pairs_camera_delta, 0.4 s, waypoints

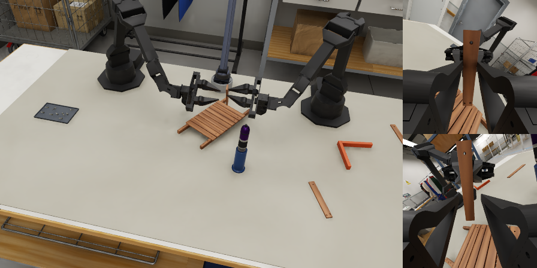R 57 -145 1210, 98 17 -12, -20 94 -27, 34. L 105 -147 1178, -98 -17 13, 21 -94 28, 20. Camera 887, 4 -73 -69

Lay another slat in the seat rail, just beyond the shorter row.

R: position x=+0 y=+0 z=+0 rotation rx=+0.0 ry=-0.3 rz=+0.3 grip=-1 | L: position x=-6 y=-1 z=-1 grip=-4
